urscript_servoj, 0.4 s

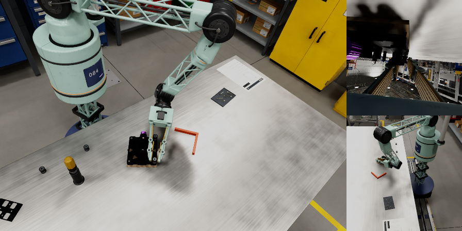R joints -17 84 125 75 -78 -151, 609 -156 57, 39 -87 -31, 91 41 0, 28. Torso joints 303. Base. Camera 876 -629 1011, -26 59 -76, 86 50 9
servoj([-0.2936, 1.4606, 2.1786, 1.3118, -1.3610, -2.6351])
rq_move(214)
set_torso([0.303])
set_base([0.000, 0.000, 0.0000])

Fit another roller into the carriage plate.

servoj([-0.3049, 1.4543, 2.1847, 1.3211, -1.3562, -2.6337])
rq_move(203)
set_base([0.000, 0.000, -0.0003])
